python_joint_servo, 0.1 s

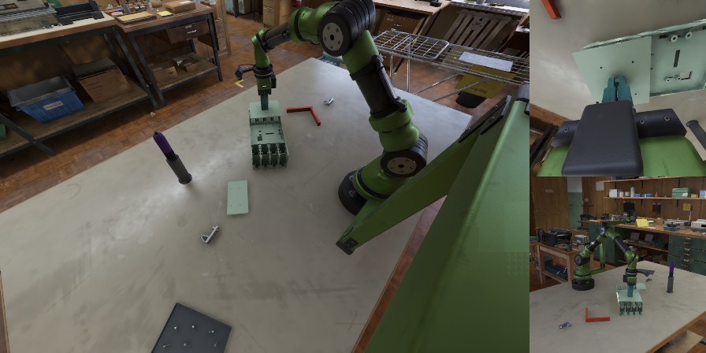R joints -14 42 -26 76 -6 79 95, 503 -22 108, -3 -3 -100, -76 64 0, 7. Camera 31 449 536, 41 -41 -81, -71 -71 0
arm.servo_j([-0.246, 0.734, -0.448, 1.334, -0.106, 1.383, 1.659])
arm.gripper.move(0.007)

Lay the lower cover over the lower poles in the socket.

arm.servo_j([-0.245, 0.749, -0.443, 1.341, -0.087, 1.352, 1.668])
arm.gripper.move(0.000)
